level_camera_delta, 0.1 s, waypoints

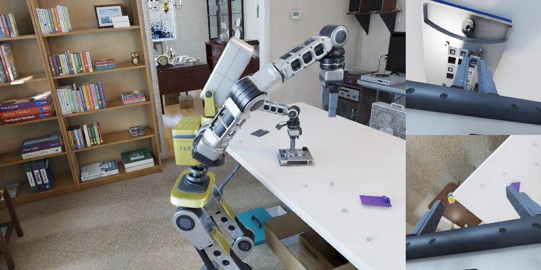R 363 303 923, 1 100 0, 19 0 98, 110. L 450 752 1609, 0 100 -1, 11 1 99, 17. Base. Camera 1580, -3 37 93, 100 8 0

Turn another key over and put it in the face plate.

R500500500 L500507500500499500496 B500500500
